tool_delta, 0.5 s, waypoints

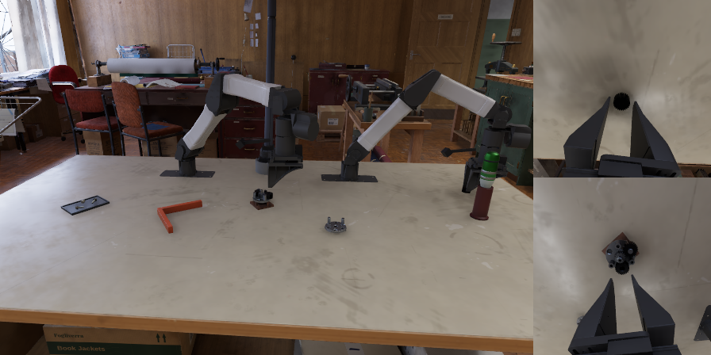R 11 399 1043, 0 100 0, 2 0 100, 30. L 664 455 1152, -2 100 -1, 24 1 97, 38. Camera 476, 0 35 94, 100 0 0

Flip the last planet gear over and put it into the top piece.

R500500500500500500500 L499500504500500500500
